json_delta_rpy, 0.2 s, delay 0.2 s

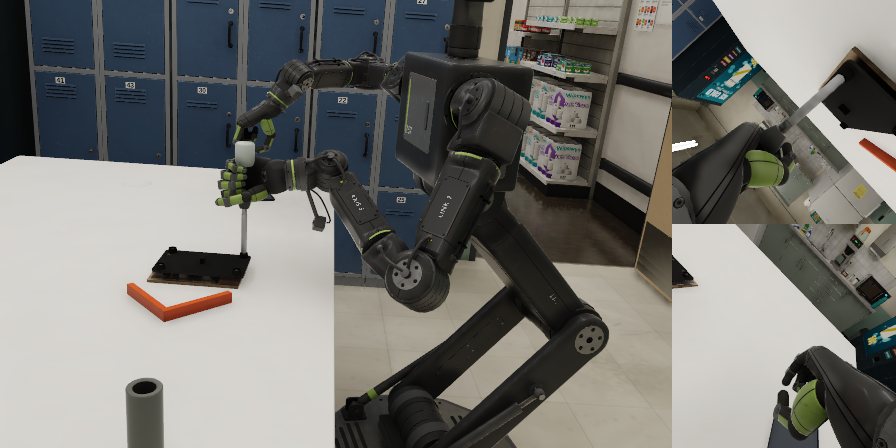R 400 -334 143, 0 0 -100, 100 0 0, 0, tips 17 36 106, 19 58 108, 6 43 74, -10 40 66, -21 39 60. L 506 81 163, 86 51 -6, -49 86 17, 0, tips 35 -64 103, 20 -37 68, 5 -36 68, -9 -31 65, -22 -30 63. Base. Camera 553 1269 507, -22 -92 -31, -98 21 7

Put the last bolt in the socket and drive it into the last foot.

{"left": {"position": {"x": -1.6, "y": -0.2, "z": 0.3}}}
